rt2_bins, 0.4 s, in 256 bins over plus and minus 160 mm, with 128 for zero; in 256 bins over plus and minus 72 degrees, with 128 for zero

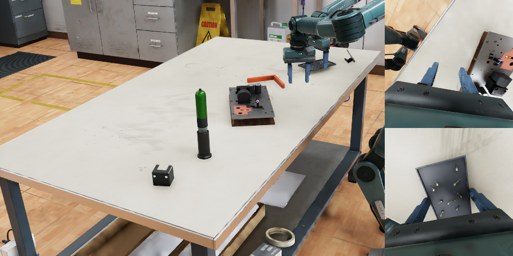R 464 -178 33, 0 -1 -100, 84 -54 1, 96. L 368 328 132, -1 0 -100, 87 49 -1, 50. Base. Camera -250 2011 776, 50 -76 -42, -85 -52 -7

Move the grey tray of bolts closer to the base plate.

0 105 171 126 128 128 128 56 128 128 128 128 128 128 138 128 128 128
